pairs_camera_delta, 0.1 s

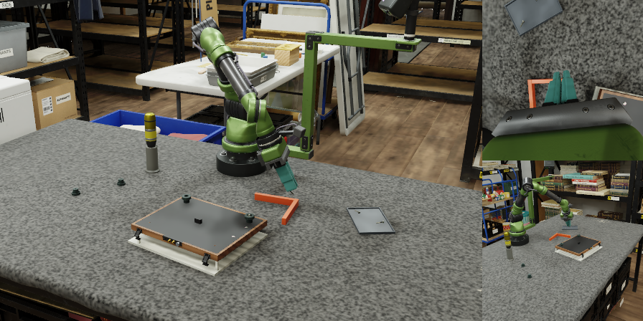R 132 65 1531, 42 88 23, -23 35 -91, 6. Camera 731, 1 -93 -36

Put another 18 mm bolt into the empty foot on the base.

position x=-28 y=-2 z=+2 rotation rx=+1.0 ry=-9.2 rz=+1.9 grip=-6
